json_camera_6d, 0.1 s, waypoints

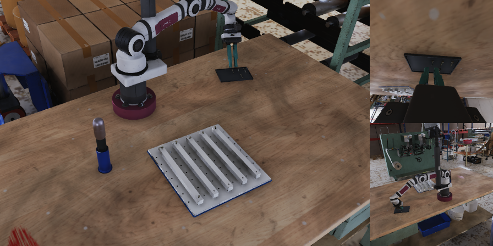R 214 -259 1737, 7 99 8, 98 -9 15, 12. Camera 968, 3 -76 -65
{"arm": {"position": [0.214, -0.259, 1.737], "rotation": [-0.159, -0.068, 0.985, 0.984, -0.087, 0.153], "gripper": 0.012}}

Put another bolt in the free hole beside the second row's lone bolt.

{"arm": {"position": [0.215, -0.255, 1.744], "rotation": [-0.158, -0.075, 0.985, 0.984, -0.096, 0.151], "gripper": 0.012}}
